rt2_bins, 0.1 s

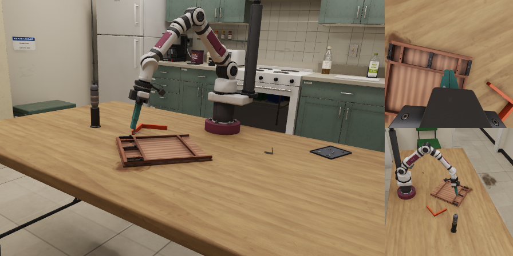R 459 -152 85, 21 -12 -97, -53 -85 -1, 0. Camera 1334 661 406, -82 -51 -26, -54 84 5

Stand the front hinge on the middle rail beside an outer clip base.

0 126 118 122 128 127 120 255
